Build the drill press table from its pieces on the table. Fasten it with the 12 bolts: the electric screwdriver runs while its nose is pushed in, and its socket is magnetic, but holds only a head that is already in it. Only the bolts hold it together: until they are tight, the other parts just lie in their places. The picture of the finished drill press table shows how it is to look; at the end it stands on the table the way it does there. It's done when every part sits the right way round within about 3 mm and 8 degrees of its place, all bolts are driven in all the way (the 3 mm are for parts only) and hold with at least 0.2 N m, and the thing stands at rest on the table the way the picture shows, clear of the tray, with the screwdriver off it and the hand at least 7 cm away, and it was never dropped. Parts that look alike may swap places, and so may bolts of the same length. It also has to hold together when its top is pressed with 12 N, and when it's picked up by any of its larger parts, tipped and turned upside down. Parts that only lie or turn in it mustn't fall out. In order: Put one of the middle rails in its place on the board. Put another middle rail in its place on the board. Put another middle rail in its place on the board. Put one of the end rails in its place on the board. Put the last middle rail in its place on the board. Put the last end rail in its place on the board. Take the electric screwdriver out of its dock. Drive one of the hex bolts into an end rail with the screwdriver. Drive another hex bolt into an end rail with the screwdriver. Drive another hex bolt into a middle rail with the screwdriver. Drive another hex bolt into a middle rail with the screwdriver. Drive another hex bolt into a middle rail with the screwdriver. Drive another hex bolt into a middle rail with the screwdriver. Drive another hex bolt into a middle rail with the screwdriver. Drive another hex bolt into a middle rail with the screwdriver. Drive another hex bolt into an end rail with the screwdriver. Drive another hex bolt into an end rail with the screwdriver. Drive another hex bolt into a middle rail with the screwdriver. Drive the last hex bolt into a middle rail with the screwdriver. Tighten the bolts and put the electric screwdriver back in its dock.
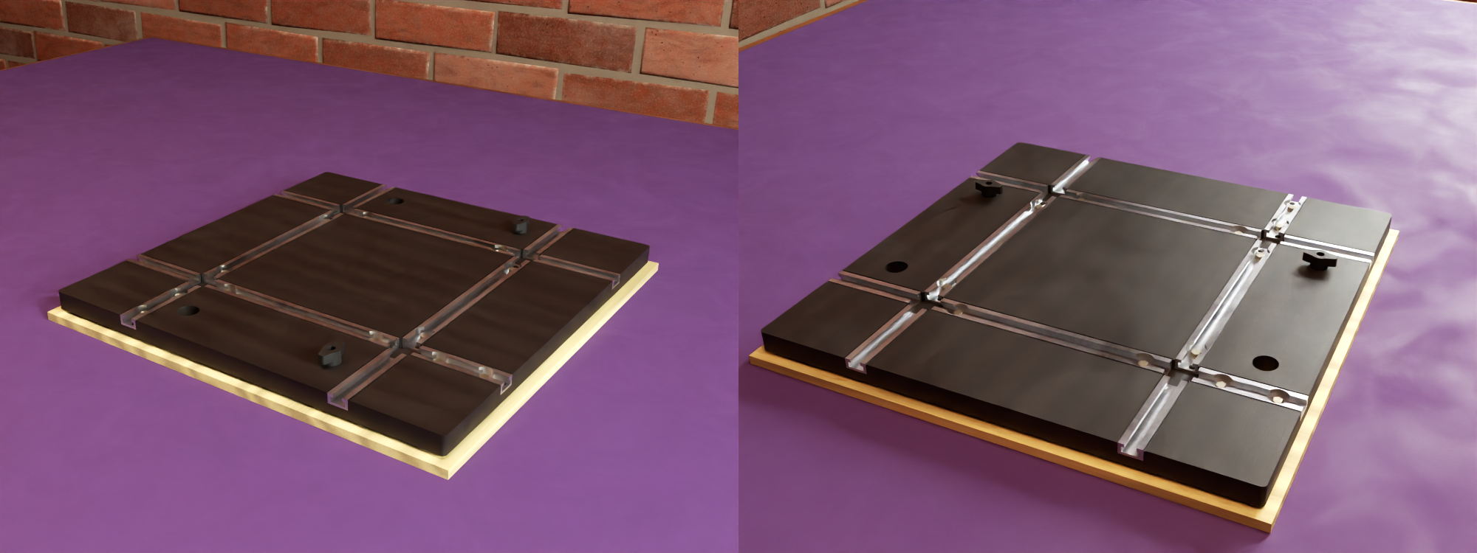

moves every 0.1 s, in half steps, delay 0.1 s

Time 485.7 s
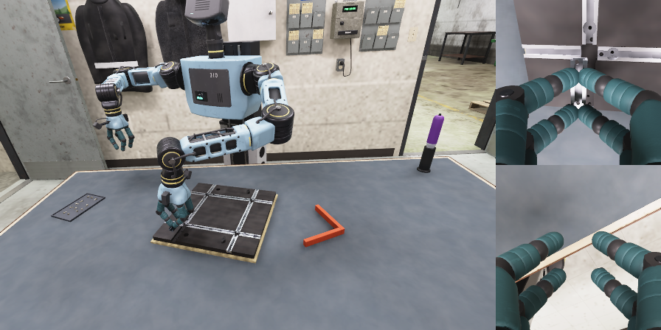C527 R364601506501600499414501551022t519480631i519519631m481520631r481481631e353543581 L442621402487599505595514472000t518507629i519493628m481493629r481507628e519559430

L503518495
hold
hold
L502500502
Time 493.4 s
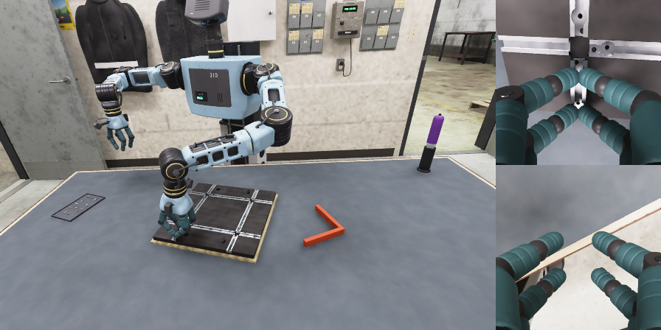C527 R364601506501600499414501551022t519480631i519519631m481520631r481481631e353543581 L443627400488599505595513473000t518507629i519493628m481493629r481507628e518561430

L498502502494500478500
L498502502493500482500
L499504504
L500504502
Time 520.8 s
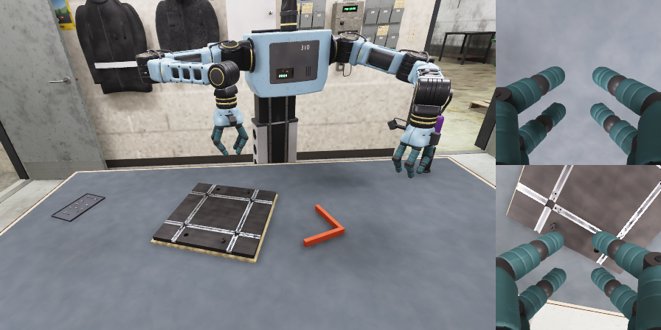C527 R483580436501600500403501475022t519480631i519519631m481520631r481481631e421523481 L613595417499600501587500549022t518519631i519481631m481481631r481519631e643535487

hold
hold
hold
hold
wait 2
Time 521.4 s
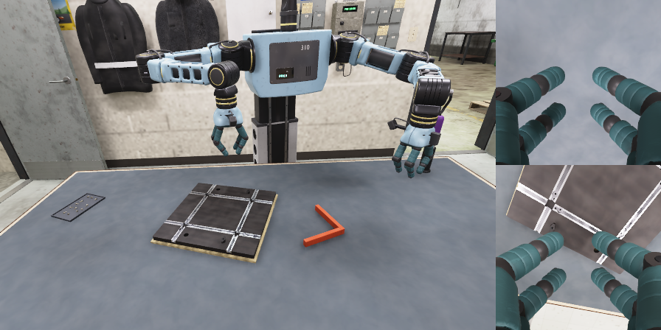C527 R483580436501600500403501475022t519480631i519519631m481520631r481481631e422523481 L613595416499600501587500549022t518519631i519481631m481481631r481519631e643535487

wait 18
L501498504t500506500i500494501m500494500r500506500
L506494509t500518500i500482501m500482500r500518500
L515486517500498500500t500519500i500481500m500481500r500519500
L528474530500496500500m500486500
L542464546500494500500
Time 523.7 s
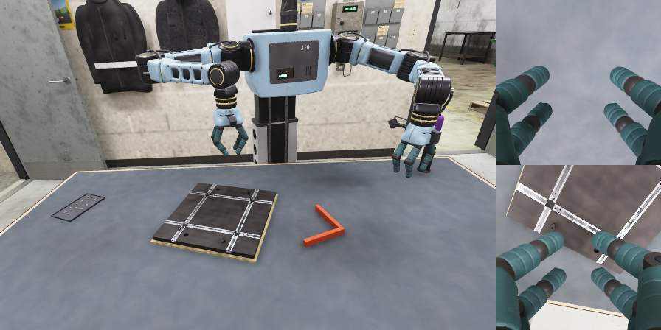C527 R483580436501600500403501475022t519480631i519519631m481520631r481481631e422523481 L615594418499600500587500550054t518536632i519466631m481465631r481535631e644535488

L556452563500492500500
L566444575500490498500r500501500
L574438585502488498500
L575438589502488498500
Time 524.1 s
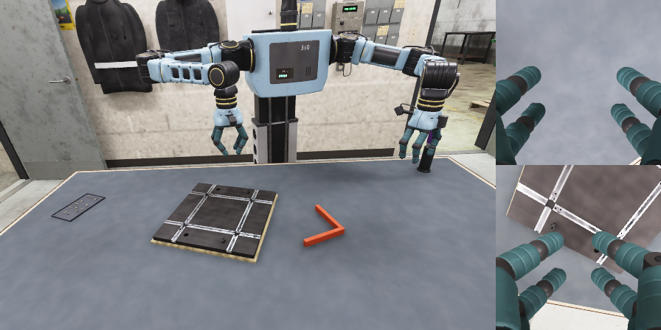C527 R483580436501600500403501475022t519480631i519519631m481520631r481481631e421523481 L624586428500600500584500554062t518539631i519461631m481461631r481539631e653532496

L575440591502488498500
L575444591502488498500
L579448592504488499500
L583452593504488501500
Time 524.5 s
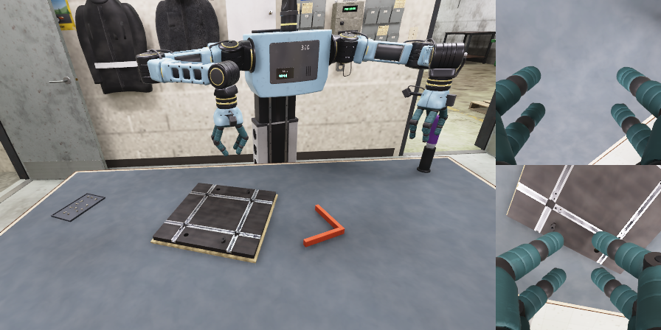C527 R483580436501600500403501475022t519480631i519519631m481520631r481481631e422523481 L636576442501600500580500560062t518539631i519461631m481461631r481539631e662528511

L584458595504488501500
L586462598502488498500
L586466598502488498500
L586470598502486498500
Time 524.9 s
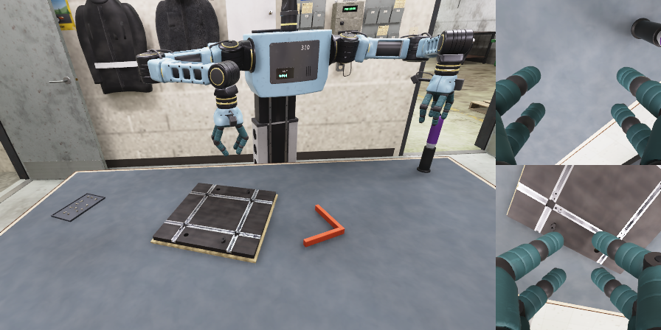C527 R483580436501600500403501475022t519480631i519519631m481520631r481481631e422523480 L650569457501600500576499565062t518539631i519461631m481461631r481539631e667524528

L586474596502486498500
L584480595502488498500
L576494587502488498500
L564512577502490498500
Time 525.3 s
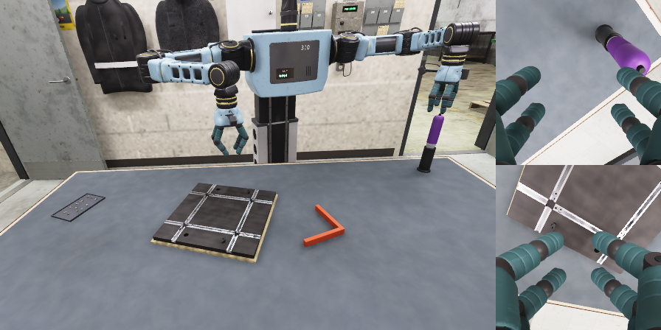C527 R483580436501600500403501475022t519480631i519519631m481520631r481481631e422523480 L664565473501600501571498570062t518539631i519461631m481461631r481539631e667519546

L549536559502492498500
L536558542
L521578525
L511590515i500501500m500501500e498508508
